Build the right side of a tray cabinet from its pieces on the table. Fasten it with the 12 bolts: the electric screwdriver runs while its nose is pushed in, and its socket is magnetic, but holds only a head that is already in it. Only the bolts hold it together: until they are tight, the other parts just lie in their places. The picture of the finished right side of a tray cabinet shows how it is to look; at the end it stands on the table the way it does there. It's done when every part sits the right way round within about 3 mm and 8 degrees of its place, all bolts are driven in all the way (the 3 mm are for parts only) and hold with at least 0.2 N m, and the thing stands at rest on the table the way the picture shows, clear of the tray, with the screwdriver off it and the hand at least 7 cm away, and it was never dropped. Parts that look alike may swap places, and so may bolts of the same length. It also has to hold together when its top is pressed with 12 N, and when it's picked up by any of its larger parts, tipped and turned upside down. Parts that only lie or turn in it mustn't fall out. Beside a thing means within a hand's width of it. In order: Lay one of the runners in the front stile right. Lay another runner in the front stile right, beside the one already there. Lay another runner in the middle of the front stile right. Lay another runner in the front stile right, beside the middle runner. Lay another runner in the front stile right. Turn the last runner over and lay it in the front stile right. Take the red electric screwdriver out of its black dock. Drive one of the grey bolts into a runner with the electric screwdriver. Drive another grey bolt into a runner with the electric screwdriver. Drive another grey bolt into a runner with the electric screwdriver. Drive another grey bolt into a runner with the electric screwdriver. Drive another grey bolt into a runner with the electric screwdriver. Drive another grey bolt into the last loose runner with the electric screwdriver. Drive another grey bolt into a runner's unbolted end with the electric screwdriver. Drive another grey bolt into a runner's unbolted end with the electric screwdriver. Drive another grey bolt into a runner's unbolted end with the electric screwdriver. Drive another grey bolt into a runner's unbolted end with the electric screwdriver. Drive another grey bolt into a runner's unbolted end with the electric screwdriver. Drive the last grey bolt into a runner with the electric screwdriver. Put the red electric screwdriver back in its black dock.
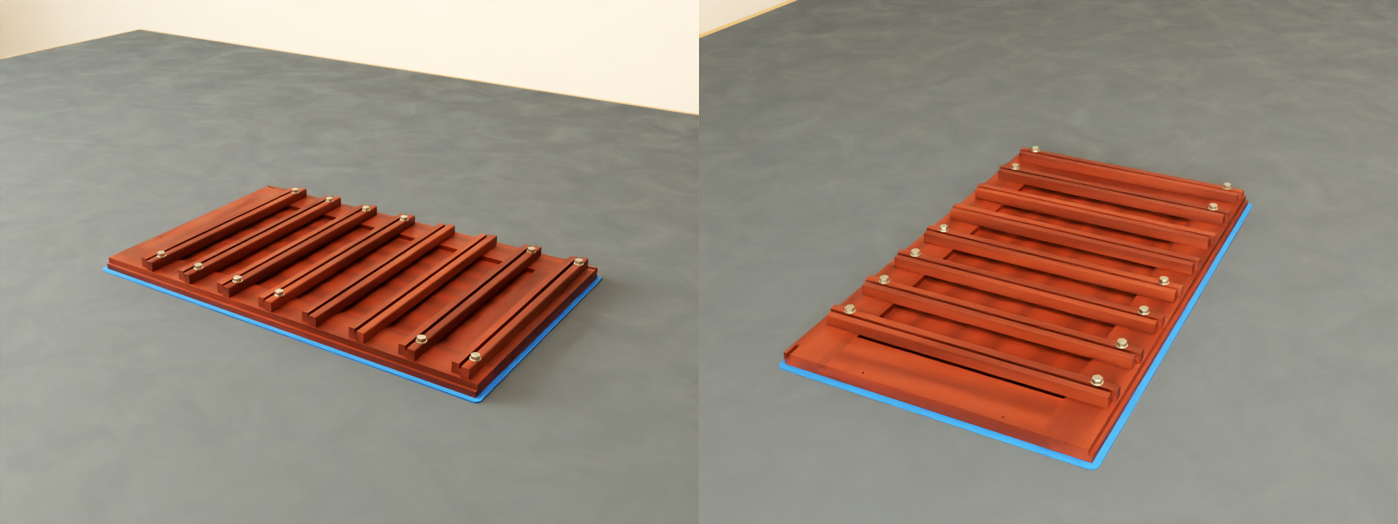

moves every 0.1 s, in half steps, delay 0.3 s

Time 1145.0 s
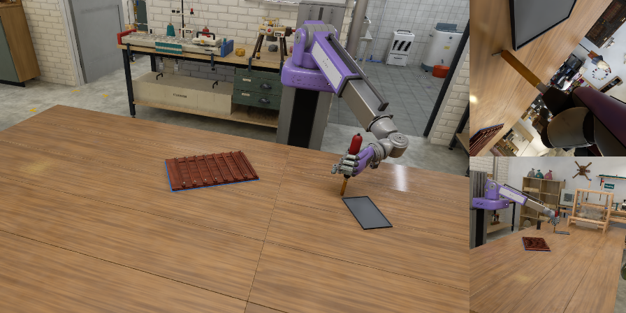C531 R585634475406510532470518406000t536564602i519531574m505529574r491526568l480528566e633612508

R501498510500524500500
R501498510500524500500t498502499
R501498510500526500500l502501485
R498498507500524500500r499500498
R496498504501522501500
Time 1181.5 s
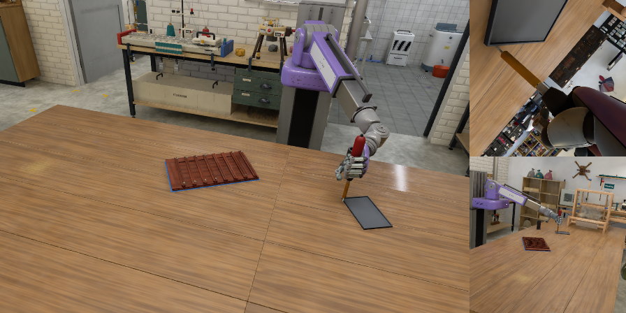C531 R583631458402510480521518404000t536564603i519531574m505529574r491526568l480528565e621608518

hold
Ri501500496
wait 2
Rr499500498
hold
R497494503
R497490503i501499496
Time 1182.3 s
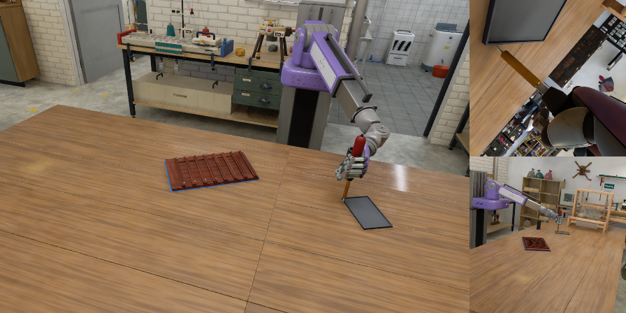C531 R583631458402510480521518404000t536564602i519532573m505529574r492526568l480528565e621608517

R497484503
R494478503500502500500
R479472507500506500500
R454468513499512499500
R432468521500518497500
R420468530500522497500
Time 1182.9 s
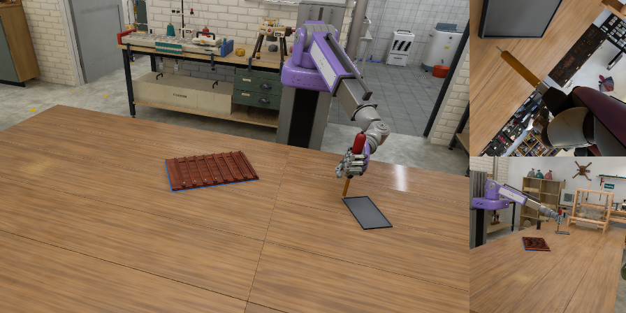C531 R583628458402510481520518404000t536564602i519532573m505529574r491526568l480528565e620606517

R415470532500524500500
R410472531500526500500i501498496
R407478534500526500500r500500498
R407482542500528500500
R406484549500528500500
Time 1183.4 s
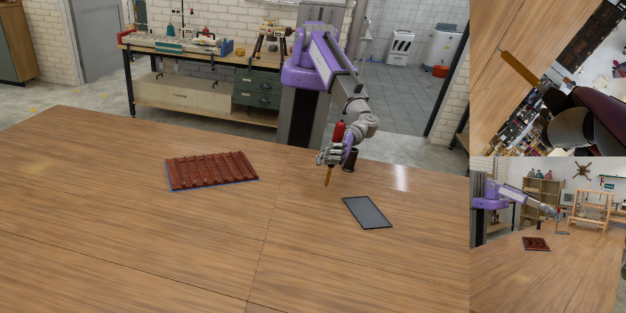C531 R565621465401510498504518402000t536564602i519532573m505529574r491526568l480528565e611600517

R404486551500530500500
R404492553499530499500
R408498558499530499500
R413504562500530500500
R413510565500530500500
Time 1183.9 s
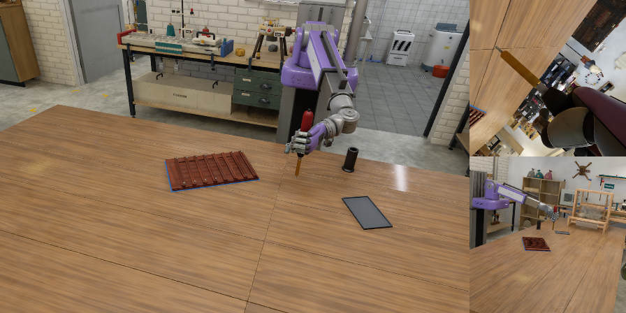C531 R539617478403510524478518404000t536564603i519531574m505529574r492526568l480528565e593597516

R417514564500528500500
R430516560499526499500
R448520547499522499500
R467526532501514499500
R481526515501506499500i502499496
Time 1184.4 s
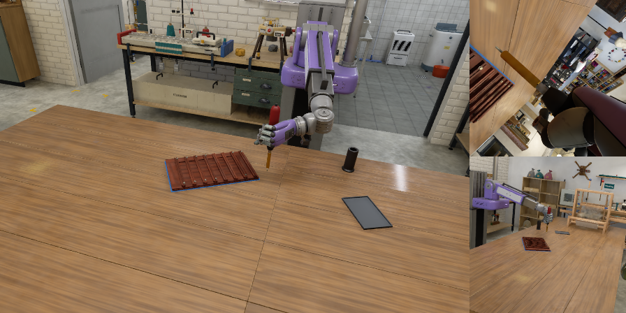C531 R520620492411509544458518411000t536564603i519531574m505529574r492526568l480528565e581599518

R493518507
R499510501
hold
hold
R500498503i501500496
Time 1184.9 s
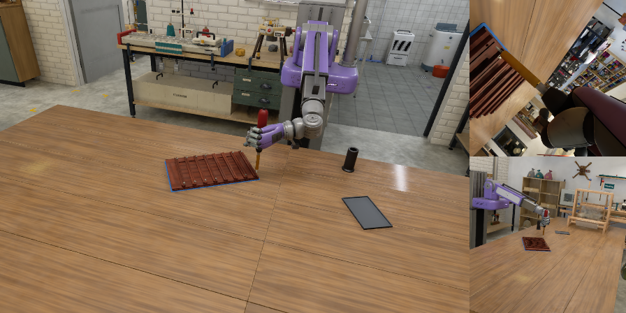C531 R514626498415509551451518415000t536564602i520531574m505529574r492526568l480528565e574604519

hold
hold
Ri500499496
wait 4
R500498503497502500500
hold
R500498503499500499500
R497498506
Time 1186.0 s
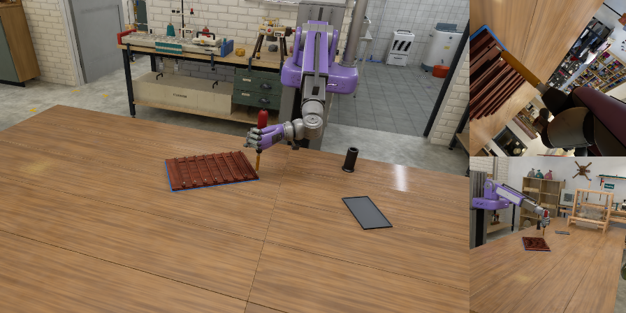C531 R514626498415509551451518415000t536564602i519532573m505529574r492526568l480528565e574604519

R497498508
R497500511499500501500
R498502510
Rl503502486
hold
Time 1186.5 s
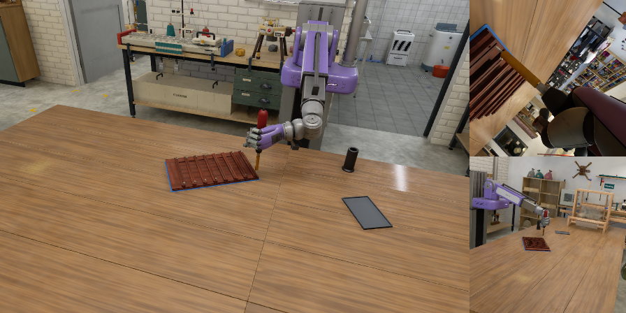C531 R514626499415509552450518415000t536564602i519532573m505529574r492526568l480528565e574604520

hold
Rl502501486
hold
Ri501498497
Rl502501486
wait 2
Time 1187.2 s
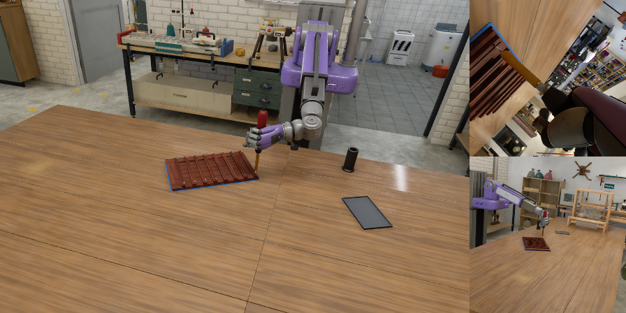C531 R514627500415509552450517415000t536564602i519532573m505529574r492526568l480528565e574605521

Rl501501486
R499500501
Ri501499496
R500500503
Rl502502486
hold
R499500501
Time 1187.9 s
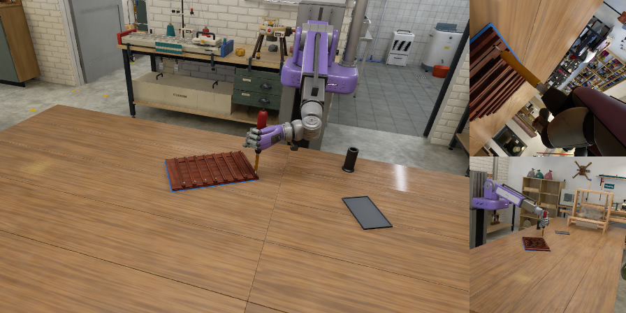C531 R514627500415509552450517415000t536564603i519531574m505529574r492526568l480528565e574606521

hold
Ri501500496
R500498503
hold
hold
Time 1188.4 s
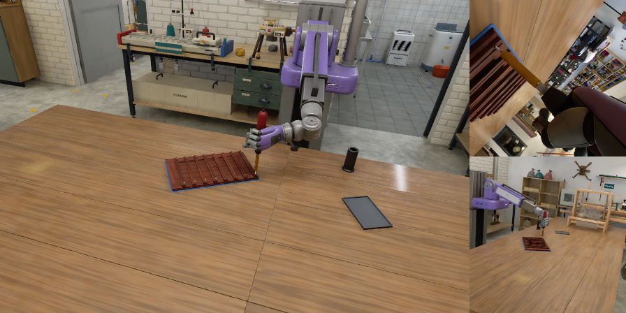C531 R514628500415509552450517415000t536564602i519532573m505529574r492526568l480528565e574606521

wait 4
R500498503
R500500503i501499497
hold
hold
hold
R499498501
R499500501
hold
hold
R500498503
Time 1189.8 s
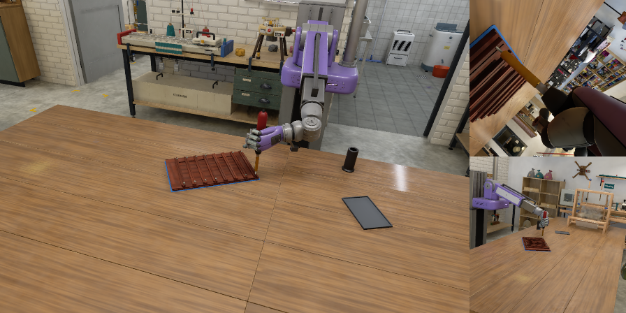C531 R514628500415509552450517415000t536564602i519532574m505529574r492526568l480528565e574607521

hold
R500500503
Rl501501486
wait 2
R499500501
hold
Ri501498496l502501486
hold
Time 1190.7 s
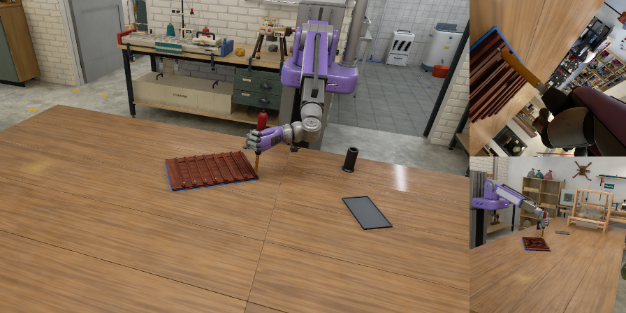C531 R514629500415509552450517415000t536564602i519532574m505529574r492526568l480528565e574607521

R500498503
R500500503
hold
Ri501499496
hold
hold
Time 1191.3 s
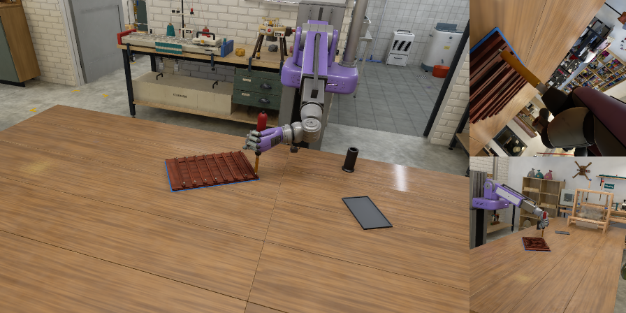C531 R514629500415509552450517415000t536564603i519531574m505529574r492526568l480528565e574608521

R500500503
hold
hold
R499498501
hold
Ri501500496
R500500503l502502486
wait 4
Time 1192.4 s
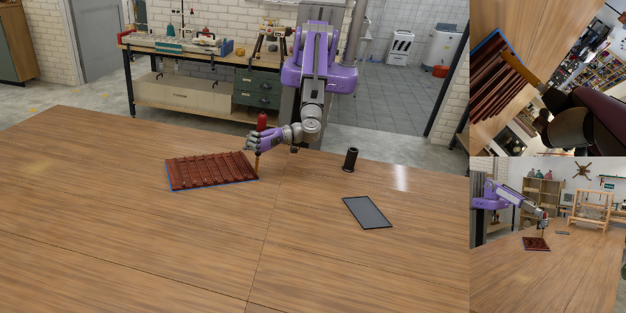C531 R514630500415509552450517415000t536564603i519532573m505529574r492526568l480528565e574608521

hold
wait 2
Rl502501486
hold
hold
Ri501499497
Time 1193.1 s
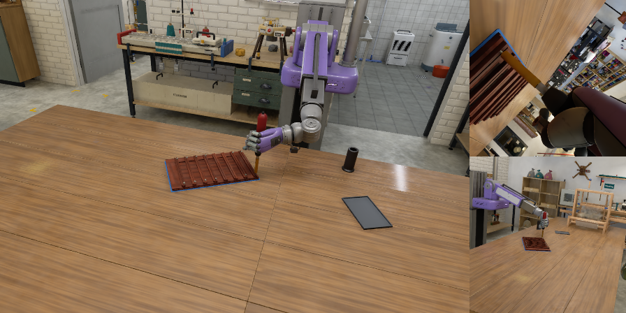C531 R514630500415509552450517415000t536564603i519532574m505529574r492526568l480528565e574608521

R499500501
R499502501
R499504501
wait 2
R499502501
hold
R499504501l502501486
hold
Rr501499499
